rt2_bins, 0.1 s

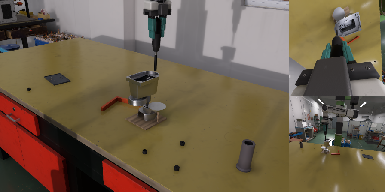R 688 -126 1113, 0 0 -100, -97 26 0, 33. Base. Camera -126 -796 1346, 67 60 -43, 67 -74 2

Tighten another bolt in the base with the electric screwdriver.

0 128 128 128 128 128 128 254 128 128 128
